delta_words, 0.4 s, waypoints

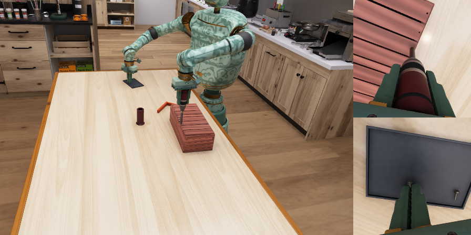R -285 790 1825, 0 100 0, 85 0 -53, 2. L 73 587 1150, 0 100 0, -93 0 -38, 33. Base. Camera 1575, 4 51 86, 100 -7 0

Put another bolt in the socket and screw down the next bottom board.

R right 30 up 27 near 45 tipnear 7 ccw 21 tipright 3 open 2 L right 1 up 40 tipaway 0 close 33 B500500500
